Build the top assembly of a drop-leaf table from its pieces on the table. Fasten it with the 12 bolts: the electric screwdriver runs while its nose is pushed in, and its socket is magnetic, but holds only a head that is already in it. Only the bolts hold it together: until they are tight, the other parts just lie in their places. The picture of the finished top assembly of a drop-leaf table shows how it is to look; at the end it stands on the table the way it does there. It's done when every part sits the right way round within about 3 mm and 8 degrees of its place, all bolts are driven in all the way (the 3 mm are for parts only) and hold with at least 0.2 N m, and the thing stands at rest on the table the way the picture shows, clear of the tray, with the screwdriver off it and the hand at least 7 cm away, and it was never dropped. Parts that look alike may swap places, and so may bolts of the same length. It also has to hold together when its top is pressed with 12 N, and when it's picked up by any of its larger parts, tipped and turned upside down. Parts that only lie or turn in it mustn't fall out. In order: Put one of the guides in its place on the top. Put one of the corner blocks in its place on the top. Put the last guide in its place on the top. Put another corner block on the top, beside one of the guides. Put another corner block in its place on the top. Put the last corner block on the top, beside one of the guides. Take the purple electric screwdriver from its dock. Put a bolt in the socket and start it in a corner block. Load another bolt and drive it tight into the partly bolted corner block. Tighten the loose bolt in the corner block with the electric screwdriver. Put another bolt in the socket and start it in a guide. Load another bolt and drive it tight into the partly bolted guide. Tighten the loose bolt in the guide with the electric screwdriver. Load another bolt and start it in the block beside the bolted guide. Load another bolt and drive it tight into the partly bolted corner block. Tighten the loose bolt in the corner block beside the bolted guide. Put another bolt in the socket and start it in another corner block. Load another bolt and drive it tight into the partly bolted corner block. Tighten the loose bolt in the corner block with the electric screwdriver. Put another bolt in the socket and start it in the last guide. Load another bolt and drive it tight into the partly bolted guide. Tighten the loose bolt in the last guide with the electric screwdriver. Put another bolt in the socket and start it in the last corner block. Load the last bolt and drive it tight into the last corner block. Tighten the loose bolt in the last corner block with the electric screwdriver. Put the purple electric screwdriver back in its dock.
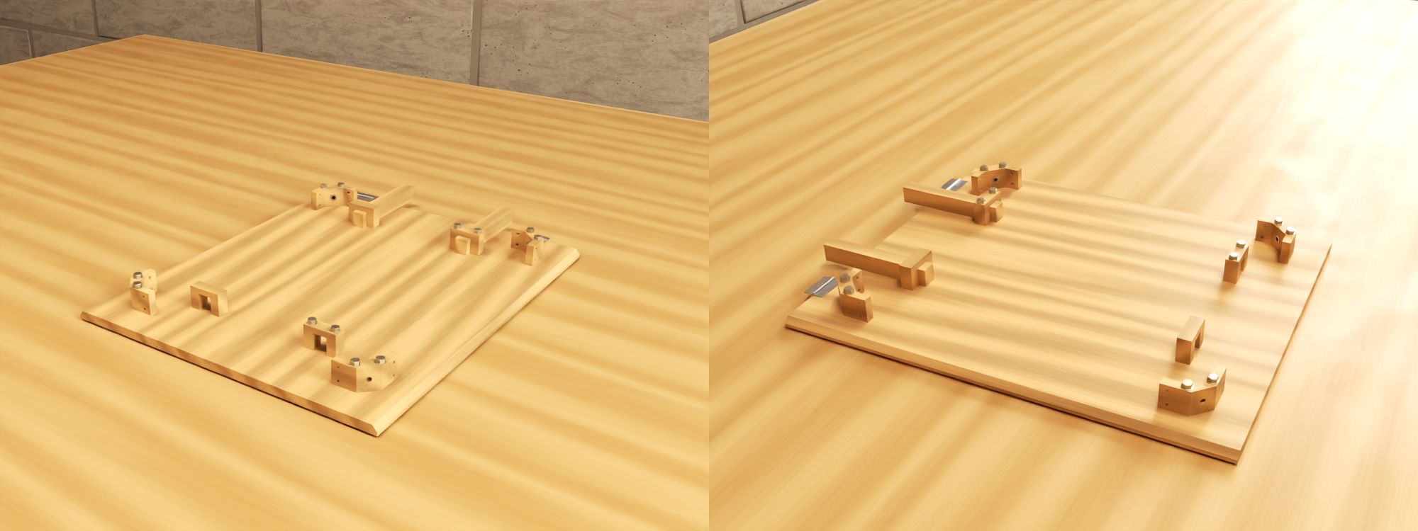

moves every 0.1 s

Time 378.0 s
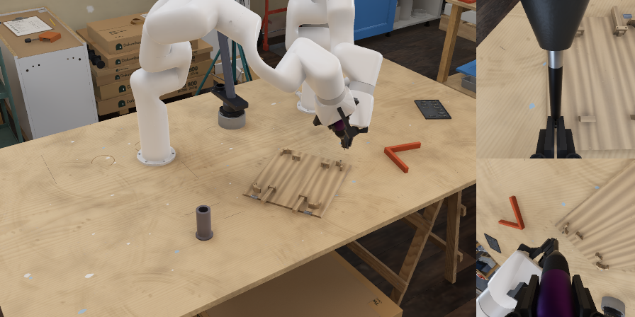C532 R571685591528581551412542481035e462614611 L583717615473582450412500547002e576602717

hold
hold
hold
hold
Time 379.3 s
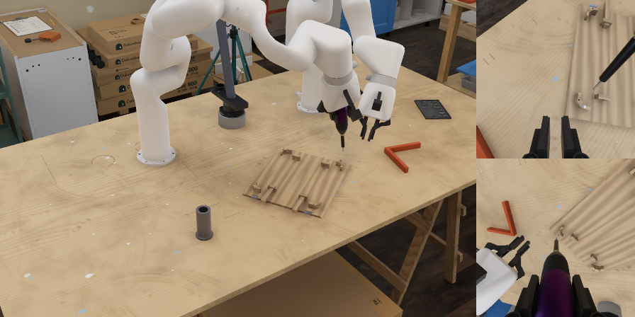C532 R574682598518592534408528474035e464612617 L603714622473586456405484527012e578602721

R516501530483500508500 L553503522513481510500
R515504530483500508500 L551502526513481509500
R513507529485500508500 L549501528512481508500
R512511528486500507500 L547501530512481507500
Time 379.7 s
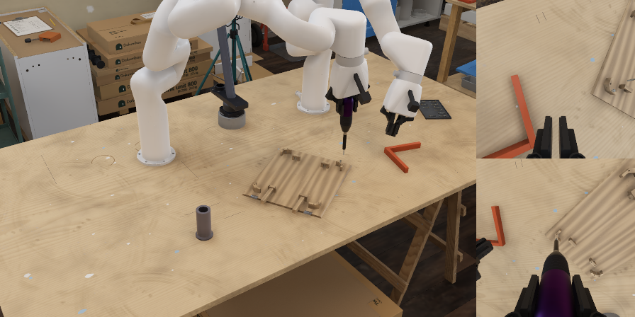C532 R580683610507599512405510469035e471614622 L624715631472589465405469496007e582603718

R510513522488500506500 L545501532513480507500
R506514513493500503500 L543502533513481507500
R503511504497500501500 L544502535512481506500
L544501535512481505500
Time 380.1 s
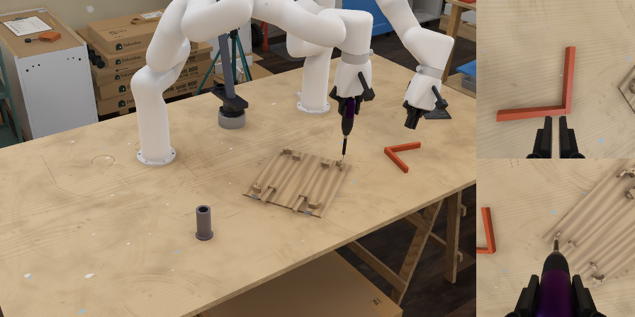C532 R583689616501600501405501469035e477617625 L643716645473592473414464464007e586604714

L544501536513480505500
L542502536512480505500
L542503538512480504500
L541502539512480504500
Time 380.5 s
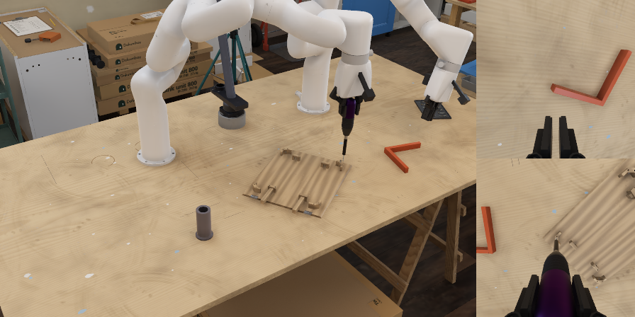C532 R583689617501600501405501468035e477617625 L661716660473595482431468435007e592606708

L539503541513480503500e517511481
L536504543513480503500
L532506543512481502500
L529508546511481501500
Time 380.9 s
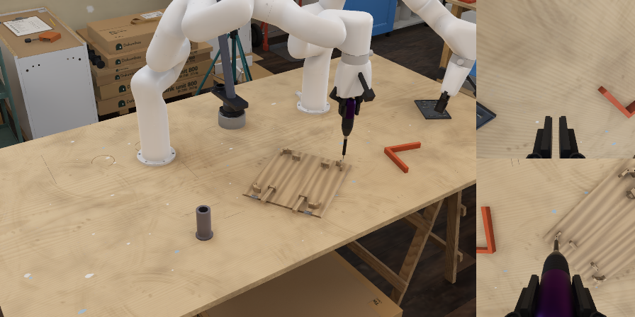C532 R583689617501600501405501468035e477617625 L677718677473596491454479414007e599611701

L527511550512480501500
L524512549511481501500
L520514545510483500500
L517514540509486499500
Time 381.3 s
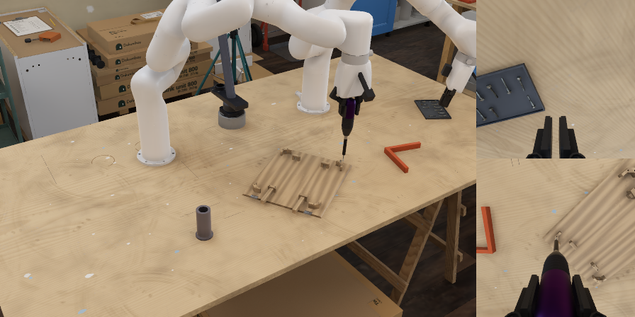C532 R583689617501600501405501468035e477617625 L687723697474596499480493402007e607616698

L512515529507490500500
L506515516504495500500
L503512506501498499500
L500507499
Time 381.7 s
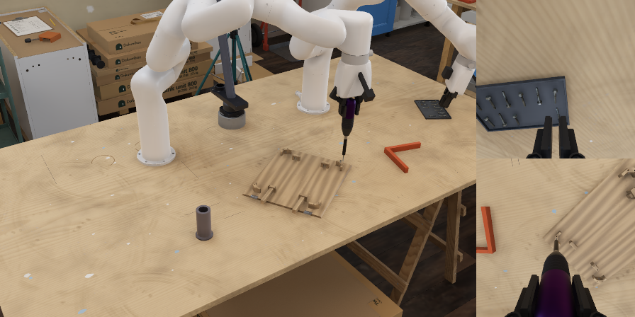C532 R583689617501600501405501468035e477617625 L691729705474597502489499401007e612620696

L500502501
L500500500500500500500
hold
hold
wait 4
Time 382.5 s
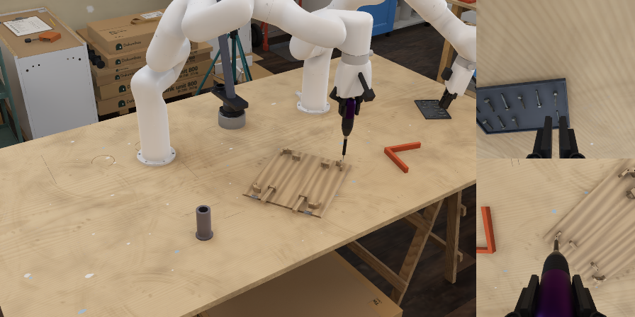C532 R583689617501600501405501468035e477617625 L691729705474597502489499401007e612620696

hold
hold
hold
hold
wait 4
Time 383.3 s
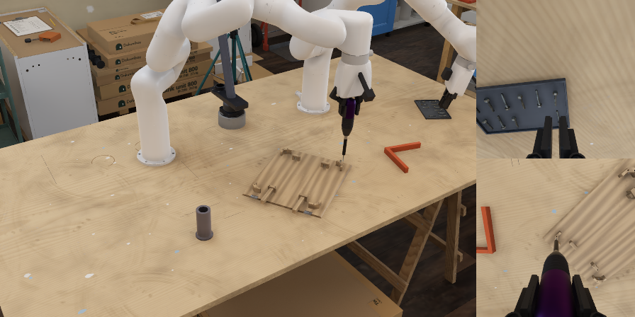C532 R583689617501600501405501468035e477617625 L691729705474597502489499401007e612620696

hold
hold
hold
hold
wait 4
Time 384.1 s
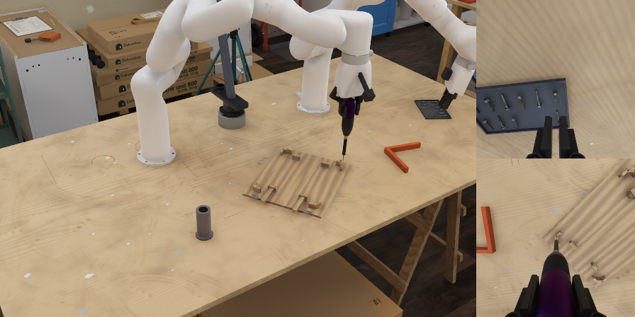C532 R583689617501600501405501468035e477617625 L691729705474597502489499401007e612620696

hold
hold
hold
hold
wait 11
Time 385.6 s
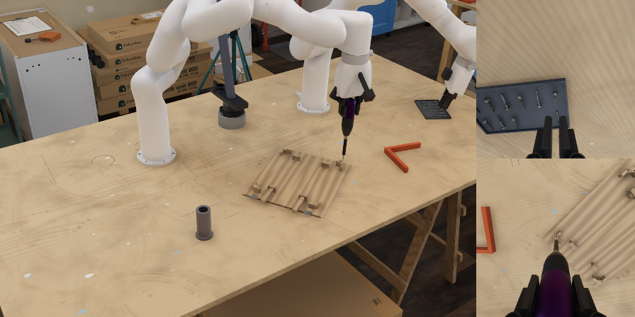C532 R583689617501600501405501468035e477617625 L691729705474597502489499401007e612620696

hold
hold
hold
hold
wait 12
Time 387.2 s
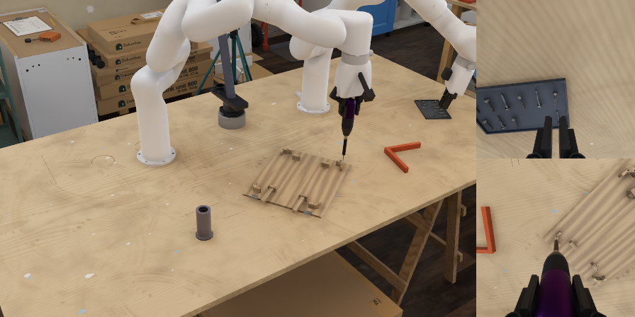C532 R583689617501600501405501468035e477617625 L691729705474597502489499401007e612620696

hold
hold
hold
hold
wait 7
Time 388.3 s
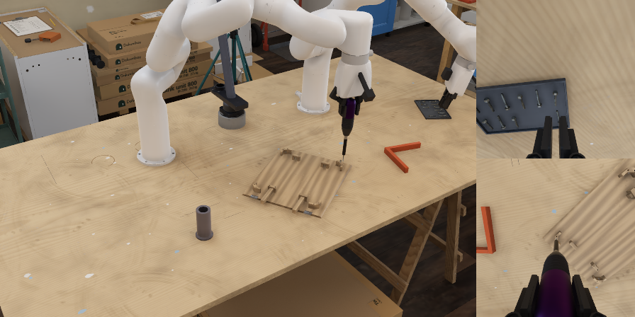C532 R583689617501600501405501468035e477617625 L691729705474597502489499401007e612620696

hold
hold
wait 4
R500500500 L500502500
R500502499 L499508500
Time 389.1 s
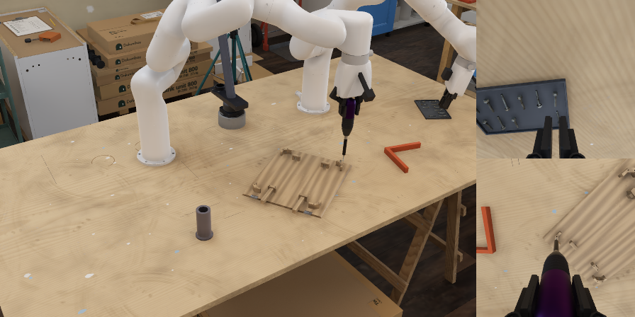C532 R583689617501600501405501468035e477617625 L691730705474597502489499401007e612620696

R499504499 L498514501
R499504499 L497516502
L498513501
R501500500 L499510500
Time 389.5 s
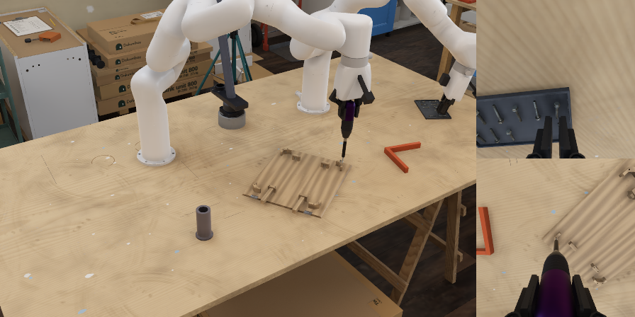C532 R583691616501600501405501468035e477617625 L690736705474597502489499401007e614622695

L500506499
R500501500 L501503500
R500501500
R500501500 L500501500
